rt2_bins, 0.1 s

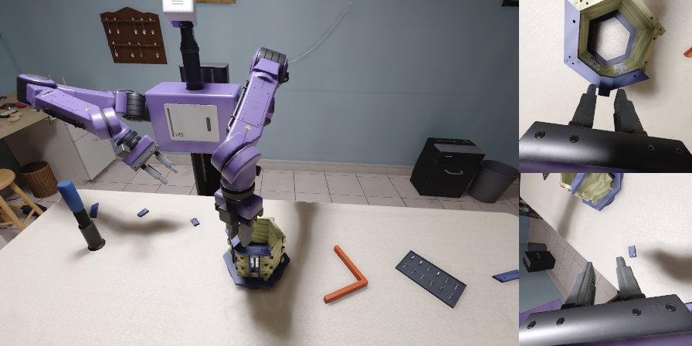R 403 2 202, -1 66 -75, 57 -61 -55, 33. L 599 245 177, 0 0 -100, 50 87 0, 29. Base. Camera 993 315 620, -83 -6 -56, -7 100 1

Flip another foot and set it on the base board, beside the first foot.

0 129 134 112 109 127 130 165 128 128 128 128 128 128 177 128 128 128
